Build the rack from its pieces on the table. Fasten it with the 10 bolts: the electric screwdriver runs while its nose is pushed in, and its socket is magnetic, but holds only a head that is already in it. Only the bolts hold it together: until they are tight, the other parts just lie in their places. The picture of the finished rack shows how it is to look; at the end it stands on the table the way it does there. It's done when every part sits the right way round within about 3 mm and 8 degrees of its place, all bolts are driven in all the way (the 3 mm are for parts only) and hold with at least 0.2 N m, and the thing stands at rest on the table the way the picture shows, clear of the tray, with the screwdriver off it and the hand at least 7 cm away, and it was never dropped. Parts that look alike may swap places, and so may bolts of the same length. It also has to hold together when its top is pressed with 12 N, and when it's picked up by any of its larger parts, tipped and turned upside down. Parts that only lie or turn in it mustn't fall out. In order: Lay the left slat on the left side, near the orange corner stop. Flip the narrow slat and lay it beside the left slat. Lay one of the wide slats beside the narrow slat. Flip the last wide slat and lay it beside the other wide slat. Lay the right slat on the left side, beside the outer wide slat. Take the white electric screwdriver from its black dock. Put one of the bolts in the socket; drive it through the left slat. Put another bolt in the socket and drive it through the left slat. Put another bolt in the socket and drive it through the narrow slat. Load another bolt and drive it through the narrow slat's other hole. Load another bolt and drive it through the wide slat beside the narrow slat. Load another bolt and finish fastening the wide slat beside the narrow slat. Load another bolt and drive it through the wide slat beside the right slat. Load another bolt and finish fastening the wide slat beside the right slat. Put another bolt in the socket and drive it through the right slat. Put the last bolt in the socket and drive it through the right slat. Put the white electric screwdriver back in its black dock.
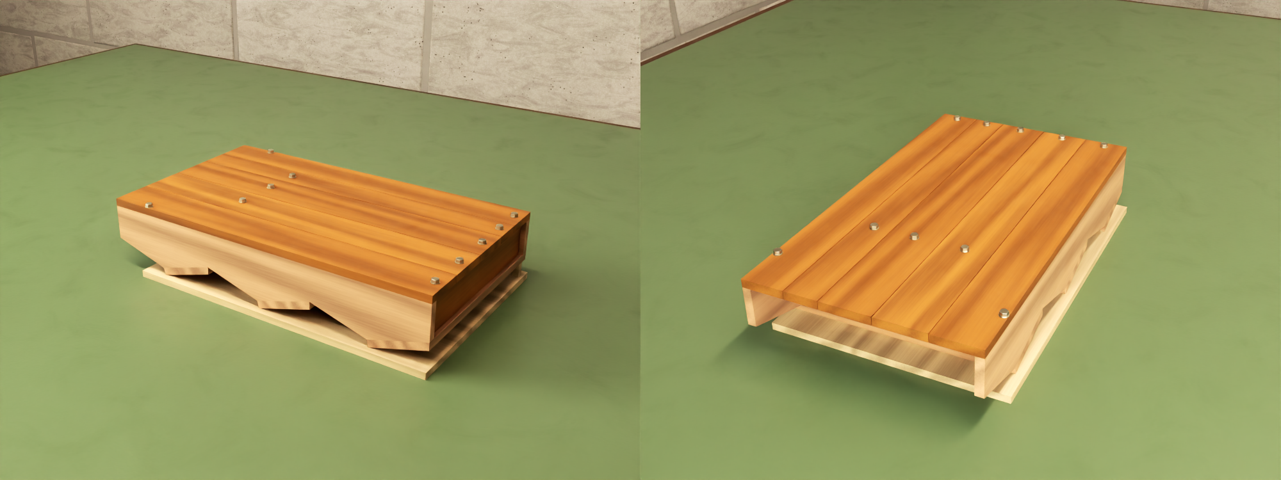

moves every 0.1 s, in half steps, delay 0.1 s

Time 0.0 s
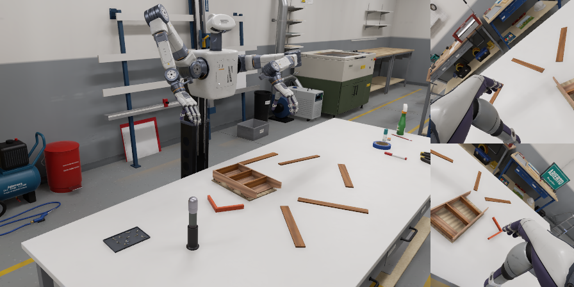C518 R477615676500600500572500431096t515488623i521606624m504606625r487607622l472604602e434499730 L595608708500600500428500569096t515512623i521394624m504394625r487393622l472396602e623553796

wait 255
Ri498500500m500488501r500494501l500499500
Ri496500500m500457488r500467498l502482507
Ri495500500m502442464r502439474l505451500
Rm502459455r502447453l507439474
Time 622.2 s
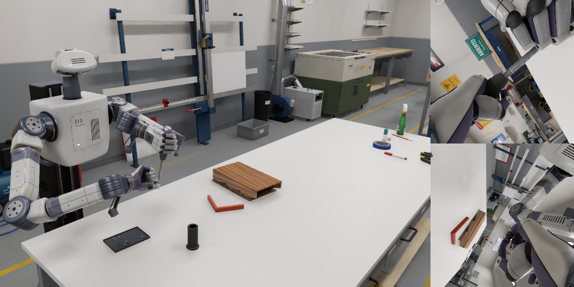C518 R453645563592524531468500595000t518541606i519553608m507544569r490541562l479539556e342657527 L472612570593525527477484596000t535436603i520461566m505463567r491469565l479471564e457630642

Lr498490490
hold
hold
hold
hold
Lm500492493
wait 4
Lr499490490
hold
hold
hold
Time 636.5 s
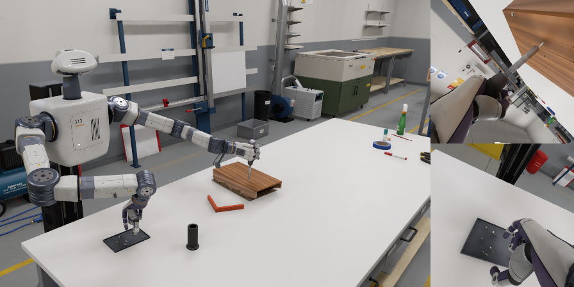C518 R426686548499597475449521583043t515507618i515586619m506544574r490540566l478539559e365629522 L559649662573509568435480573000t535436603i520461566m506463567r491469564l479470563e462638714

hold
L500500500
L501502502
L501506502l499489485
L501506502
L500504500
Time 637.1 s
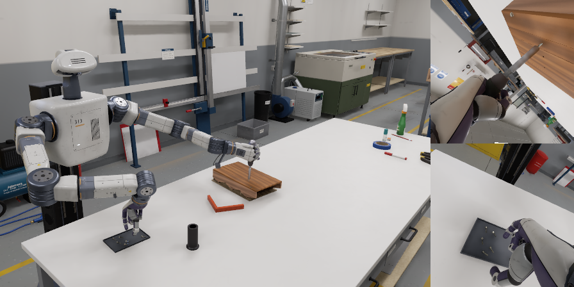C518 R426686548499597475449521583043t515507618i515586619m506544574r490540566l478539559e365629522 L559650662573509568435480573000t535436603i520461566m506463567r491469564l479470563e462638714

L500504500l499489485
L499502502
hold
L498500501
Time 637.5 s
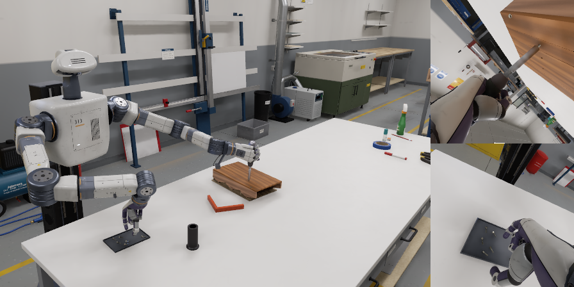C518 R426686548499597475449521583043t515507618i515586619m506544574r490540566l478539559e365629522 L559651662573510568435480573000t535436603i520461566m506463567r491469564l479470563e462639714

L499500496
Lr499490490
L503498497
L504500501
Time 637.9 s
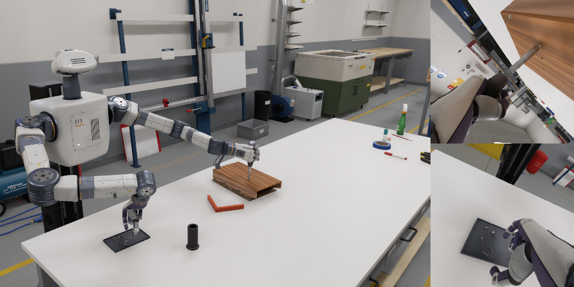C518 R426686548499597475449521583043t515507618i515586619m506544574r490540566l478539559e365629522 L559651662573509568434480573000t535436603i520461566m506463567r491469564l479470563e462639714

L503500503i500494491l498489485
hold
L499500502
L498502501499498498500l500489485
